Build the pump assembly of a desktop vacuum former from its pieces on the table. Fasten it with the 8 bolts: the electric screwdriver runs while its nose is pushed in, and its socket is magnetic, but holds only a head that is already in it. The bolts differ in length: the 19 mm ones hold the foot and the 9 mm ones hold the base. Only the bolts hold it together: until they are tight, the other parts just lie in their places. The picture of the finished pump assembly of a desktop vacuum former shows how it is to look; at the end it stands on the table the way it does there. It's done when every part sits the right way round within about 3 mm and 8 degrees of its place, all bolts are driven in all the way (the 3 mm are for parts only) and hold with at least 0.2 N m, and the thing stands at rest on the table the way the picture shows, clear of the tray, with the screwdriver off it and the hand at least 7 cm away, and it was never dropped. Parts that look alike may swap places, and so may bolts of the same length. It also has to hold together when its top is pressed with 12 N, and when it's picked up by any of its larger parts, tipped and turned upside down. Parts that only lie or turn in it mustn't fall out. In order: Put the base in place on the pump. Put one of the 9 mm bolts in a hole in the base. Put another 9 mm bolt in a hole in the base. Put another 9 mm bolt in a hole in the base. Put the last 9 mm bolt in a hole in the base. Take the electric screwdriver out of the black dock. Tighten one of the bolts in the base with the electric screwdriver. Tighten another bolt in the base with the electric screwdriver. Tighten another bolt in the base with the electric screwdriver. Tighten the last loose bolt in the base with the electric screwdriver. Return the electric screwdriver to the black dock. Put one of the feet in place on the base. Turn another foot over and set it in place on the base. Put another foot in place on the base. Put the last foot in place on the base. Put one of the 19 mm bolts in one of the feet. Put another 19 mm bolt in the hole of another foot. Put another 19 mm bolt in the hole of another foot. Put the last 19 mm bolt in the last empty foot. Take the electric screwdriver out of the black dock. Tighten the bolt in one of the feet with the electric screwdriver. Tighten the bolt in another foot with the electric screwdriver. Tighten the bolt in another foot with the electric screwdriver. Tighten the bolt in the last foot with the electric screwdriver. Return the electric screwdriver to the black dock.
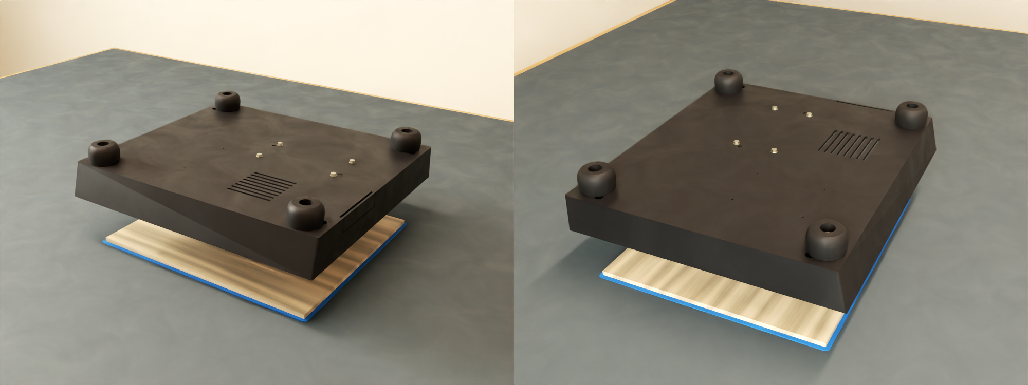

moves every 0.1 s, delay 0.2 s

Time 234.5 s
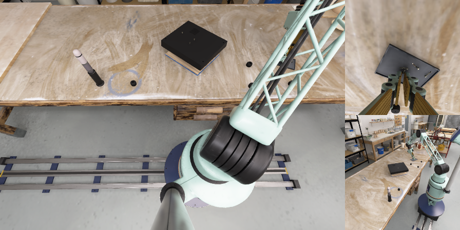C565 R679656418505588453600494498008e621510381 E474565

hold
hold
R500500500500500500503
R500500500502501500500
R500501499504504500500
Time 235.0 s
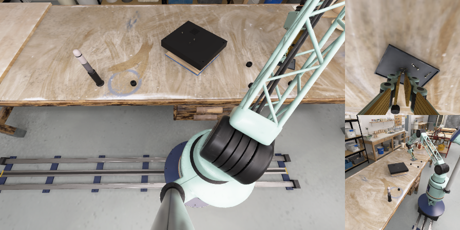C565 R680656419505588453600494499011e621510381 E474565

R500500498506506499500
R499501499508508499500
R498501498509508500500
R499501498508509500500
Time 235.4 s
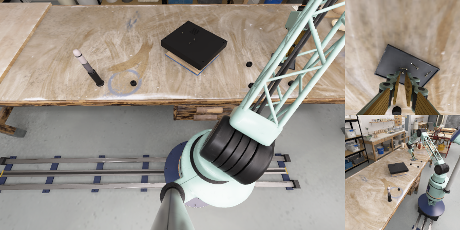C565 R680656418503590458600493493014e622507378 E474565

R500501499508509500500
R499502499508508500500
R499501499508508500500
R499501499508508500500
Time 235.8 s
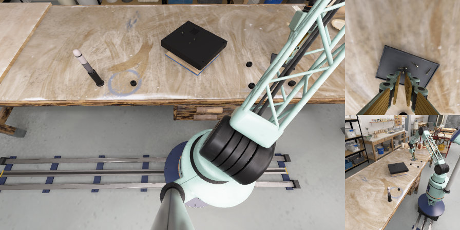C565 R679656417500595469598493480014e623501372 E474565

R500500498508509500500
R500500498508509500500
R499501499508508500500
R499501498508508500500
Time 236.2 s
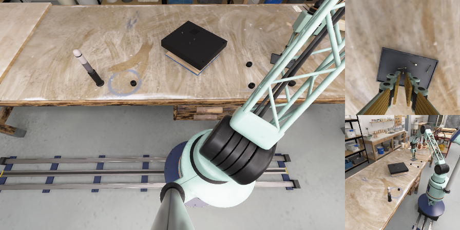C565 R679656417498598481595495468014e624494365 E474565

R500501498507506500500
R500502499505504500500
R499502500
hold
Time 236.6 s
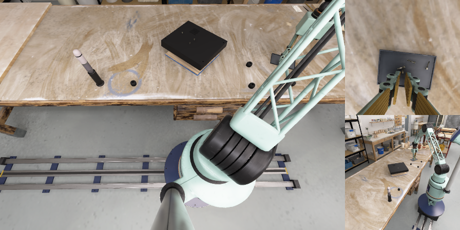C565 R679657416498600492591499458014e624490360 E474565

hold
hold
hold
hold
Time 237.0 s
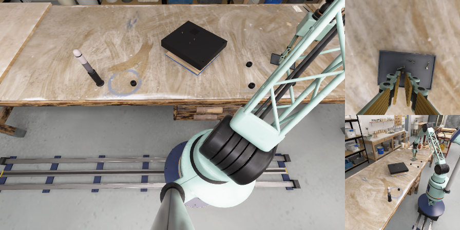C565 R679657416498600494590500456014e625489359 E474565

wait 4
R500500502
R500499503500499501500
R500500502
R500501501500499500500
hold
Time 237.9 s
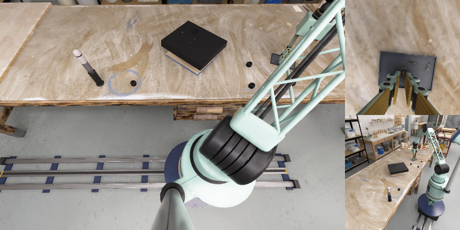C565 R678657417497600494590500457014e625489359 E474565

hold
R500501500
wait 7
R500497500
R500490500500500500540
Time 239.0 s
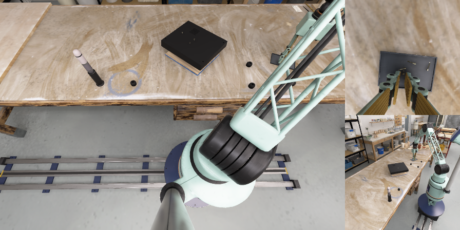C565 R678657417497600494590500457014e625489359 E474565

R504483503500504500540
R509478508500510500540
R514481512499516501540
R517485515499520501540
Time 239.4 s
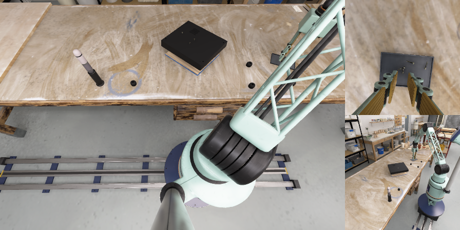C565 R680652418497600495589500454036e624488358 E474565

R516491514499519501540
R511494509499514501540
R506497505500507500540
R502500502500502500529
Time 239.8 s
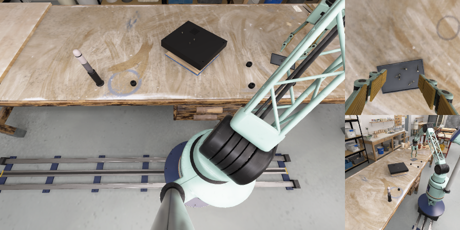C565 R686646423494600494574500432094e626490359 E474565

hold
R500501500
hold
hold
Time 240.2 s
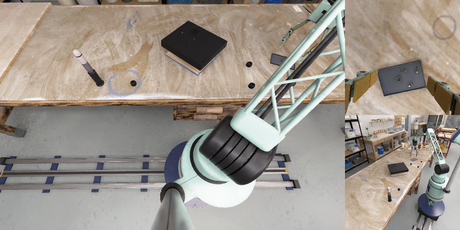C565 R687646424494600494571500430130e627491359 E474565

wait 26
R500497500
R500491500
R497488498501497499460
R492493493502490499460
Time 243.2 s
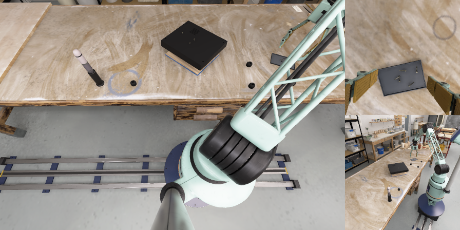C565 R687645424494600494571500430130e627491359 E474565

R487502488503482498460
R485512484504476498460
R485518485503477498460
R489519489502484498460
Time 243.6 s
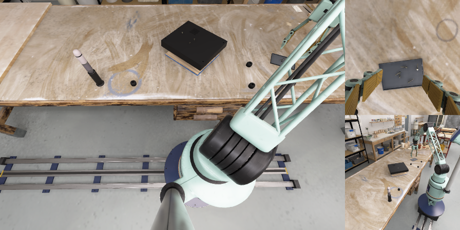C565 R684643422496600496580501440100e624486356 E474565

R492517494501492499460
R496515497500497500460
R499513500499500500472
hold
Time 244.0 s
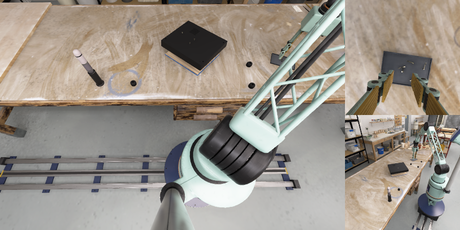C565 R679650417500600500592500462043e622483355 E474565

R500501500500500500500
hold
hold
hold
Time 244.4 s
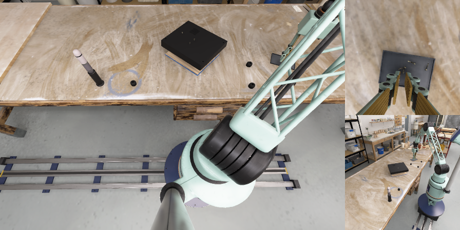C565 R678654417500600499593500462015e623485356 E474565

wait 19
R500497500
R500490500
R503485502500504501540
R508483507499511501540
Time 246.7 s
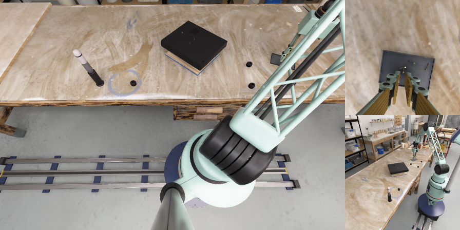C565 R678653417500600499593500462015e622485356 E474565

R513487512497518502540
R516491516496523503540
R516497515496522503540
R512500511497516502540
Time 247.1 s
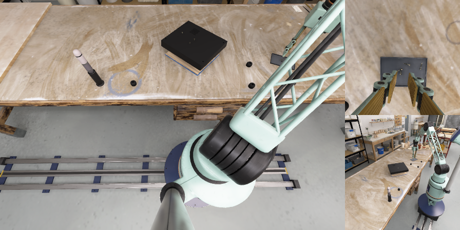C565 R682646420498600497584500446039e623485355 E474565

R506500506499509501540
R502500502500504500540
R501500501500501500540
R500500501500500500527
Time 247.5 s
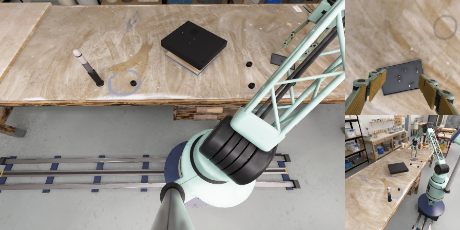C565 R686646424494600494571500430096e627491359 E474565

hold
hold
hold
hold
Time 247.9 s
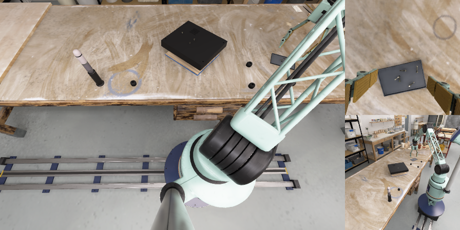C565 R687646424494600494571500429130e627492359 E474565

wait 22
R500497500
R500490500
R497488497501496499460
R492493492502488499460
R488503487503480498460
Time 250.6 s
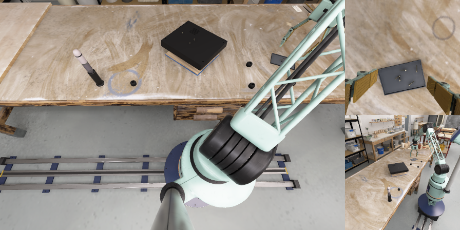C565 R687643424494600494571500430130e627491359 E474565

R486512484504475497500
R486518485503477497460
R489520489502484498460
R493518493501492499460
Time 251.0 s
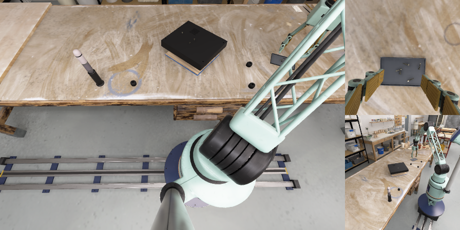C565 R681646419499600498589500454093e623484355 E474565

R497516497500497500460
R500512499500500501460
R500506500499500501470
R500500500500500500500
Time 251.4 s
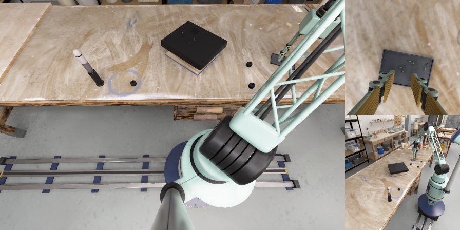C565 R679653416500600499594500465038e622484355 E474565

hold
hold
hold
hold
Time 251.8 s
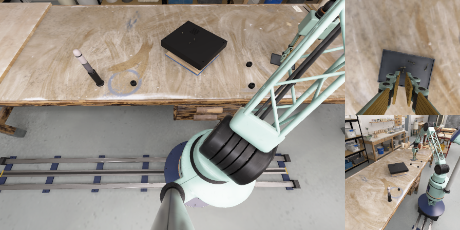C565 R679654416500600499594500465016e623485356 E474565

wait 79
R500501500
R500504500
R500507500
R499509500
R499508501
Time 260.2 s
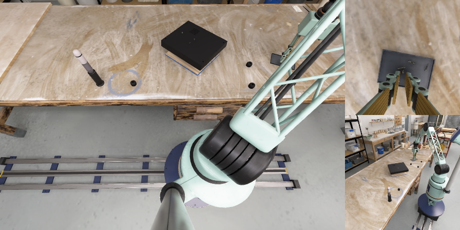C565 R679655416500600499594500465016e623485356 E474565

R499505501
R500502500
hold
hold
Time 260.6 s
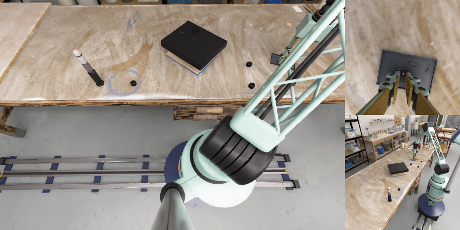C565 R679657417500600499594500465015e624487357 E474565

hold
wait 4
R500501500499500500492
hold
R500502500
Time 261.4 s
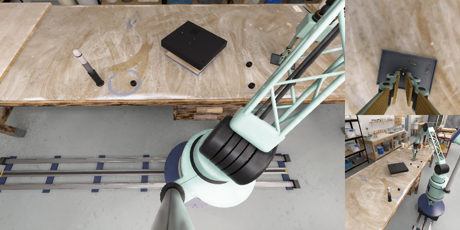C565 R679657417500600500594500465015e624487357 E474565

hold
hold
R500501500500500500497
hold
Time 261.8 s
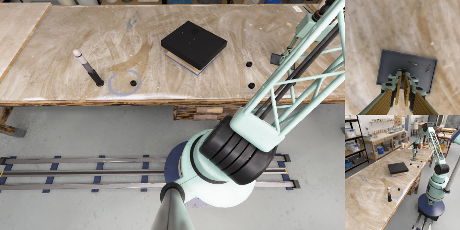C565 R679657417500600499594500465007e624487357 E474565

hold
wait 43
R500499499
R500492499
R497482500500501501500
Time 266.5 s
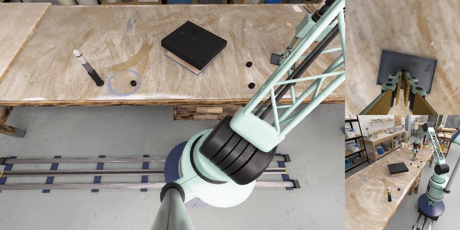C565 R679657417500600499594500465006e624487357 E474565

R488470503499503503500
R477463506497504506500
R467458508496506509500
R462458508495507511500
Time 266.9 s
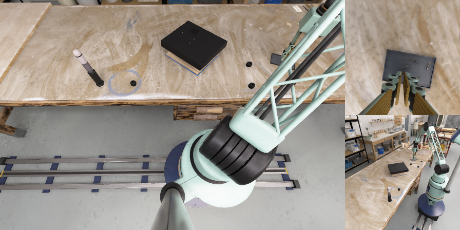C565 R675648417498600498593502462006e621483355 E474565

R459458508494507512500
R457461508494506512500
R453467509494505512500
R449472510495505512500
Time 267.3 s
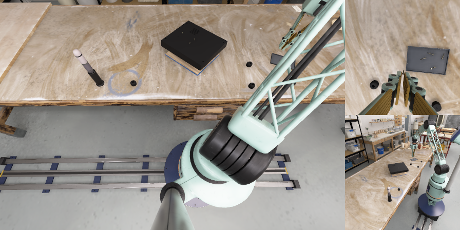C565 R660631420485599493588510453006e614477353 E474565

R447479511494505512500
R445483511493505513500
R444487512492506514500
R443490511491506516500
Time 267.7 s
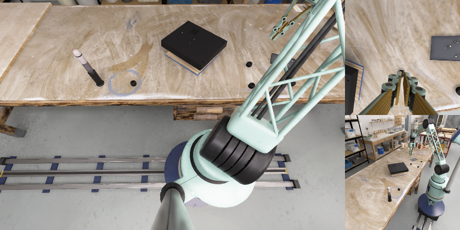C565 R639620424471595488582518446006e606474355 E474565

R442492511491506516500
R442495512490506515500
R442496512490505513500
R442498512490504513500
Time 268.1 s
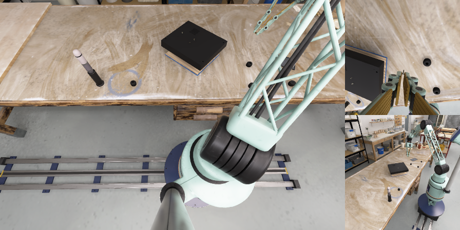C565 R615616429454586480573525437006e602477361 E474565

R441500511489504512500
R442500512489504512500
R441500512488504511500
R442501512487504511500
